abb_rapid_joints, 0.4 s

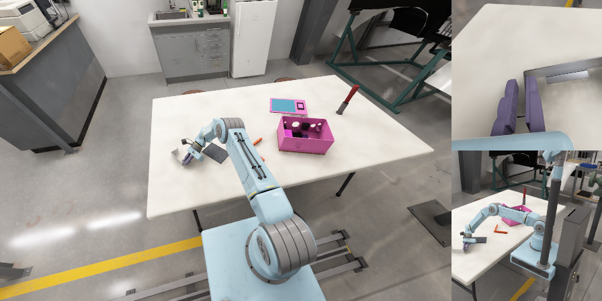R joints -3 83 14 59 17 91 15, 599 251 794, -47 77 -43, 86 51 -2, 11. Torso joints 583. Base. Camera 14 166 1564, 61 -16 -78, -25 -97 0
MoveAbsJ [-2.8,83.4,13.9,59.3,17.3,91.4,14.8], vmax, fine, tool0;
g_MoveTo 11.3;
Set_torso [582.6];
Set_base [0.0,0.0,0.0];

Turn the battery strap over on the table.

MoveAbsJ [-2.8,83.4,13.8,59.2,17.3,91.4,14.9], vmax, fine, tool0;
g_MoveTo 15.2;
Set_base [0.0,-0.2,0.0];
